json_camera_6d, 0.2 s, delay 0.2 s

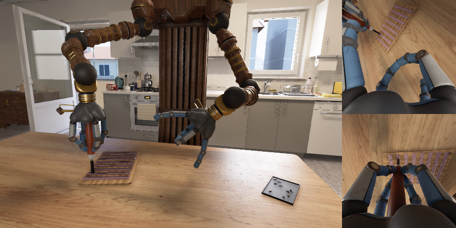R -314 128 764, 0 98 20, 72 -14 68, 22, tips 0 -24 177, 20 0 178, 1 17 178, -21 2 177. L 20 112 779, -74 60 29, 20 -21 96, 0, tips 0 7 162, 126 0 171, 0 -8 162, -126 0 172. Base. Camera 408, 1 -98 -20
{"right": {"position": [-0.314, 0.128, 0.764], "rotation": [-0.699, -0.142, 0.701, 0.716, -0.142, 0.684], "gripper": 0.022, "thumb": [0.000, -0.024, 0.177], "index": [0.020, 0.000, 0.178], "middle": [0.001, 0.017, 0.178], "ring": [-0.021, 0.002, 0.177]}, "left": {"position": [0.020, 0.112, 0.779], "rotation": [-0.639, -0.769, -0.030, 0.204, -0.207, 0.957], "gripper": 0.000, "thumb": [0.000, 0.007, 0.162], "index": [0.126, 0.000, 0.171], "middle": [0.000, -0.008, 0.162], "ring": [-0.126, 0.000, 0.172]}, "base": [0.000, 0.000, 0.000]}

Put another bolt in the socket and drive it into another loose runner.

{"right": {"position": [-0.315, 0.152, 0.772], "rotation": [-0.699, -0.141, 0.701, 0.715, -0.144, 0.685], "gripper": 0.007, "thumb": [0.000, 0.003, 0.160], "index": [-0.021, 0.000, 0.147], "middle": [0.000, -0.023, 0.147], "ring": [0.017, 0.000, 0.149]}, "left": {"position": [0.010, 0.109, 0.780], "rotation": [-0.619, -0.785, -0.024, 0.213, -0.197, 0.957], "gripper": 0.000, "thumb": [0.000, 0.005, 0.161], "index": [0.126, 0.000, 0.171], "middle": [0.000, -0.004, 0.160], "ring": [-0.126, 0.000, 0.172]}, "base": [0.000, 0.000, 0.000]}
